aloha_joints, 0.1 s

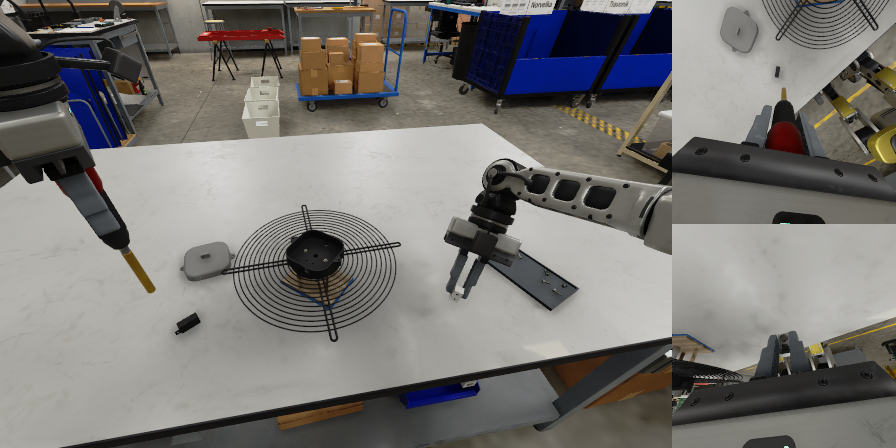R joints 80 37 -99 61 -60 91 43, 460 -224 808, -45 33 -83, -42 -90 -12, 15. L joints 105 61 -80 112 -74 107 4, 382 262 1044, 1 -1 -100, -77 -63 0, 35. Torso joints 360. Base. Head 0 40. Camera 125 0 1243, 77 0 -64, 0 -100 0
[1.826, 1.064, -1.395, 1.956, -1.299, 1.874, 0.063, 0.31, 1.396, 0.648, -1.735, 1.058, -1.052, 1.584, 0.748, 0.13, 0.360, 0.000, 0.000, 0.000, 0.000, 0.697]

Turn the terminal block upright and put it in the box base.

[1.828, 1.063, -1.394, 1.956, -1.297, 1.877, 0.064, 0.22, 1.364, 0.750, -1.666, 1.175, -1.055, 1.485, 0.514, 0.08, 0.360, 0.000, 0.000, 0.000, -0.002, 0.697]
